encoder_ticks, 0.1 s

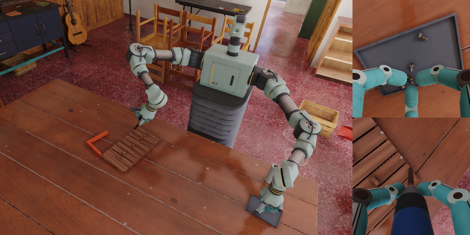R joints 107 40 -124 110 -130 113 13, 451 -330 123, -7 -48 -88, -95 -22 20, 21, tips 0 -18 146, 16 9 146, -17 8 146. L joints 79 47 -91 64 -121 94 81, 579 417 32, 0 0 -100, -5 100 0, 14, tips 0 15 132, 13 -8 133, -12 -7 132. Torso joints 312. Base. Camera 1290 244 997, -71 -30 -64, -45 89 8
3269,2504,642,3297,570,3335,2201,21,0,-18,146,16,9,146,-17,8,146,2951,2588,1013,2771,673,3120,2969,14,0,15,132,13,-8,133,-12,-7,132,312,0,0,2048

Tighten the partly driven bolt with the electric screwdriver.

3287,2506,648,3303,581,3344,2193,6,-2,1,136,-11,-2,128,11,-8,125,2951,2588,1013,2772,673,3120,2969,14,0,15,132,13,-7,132,-12,-7,132,312,0,0,2048
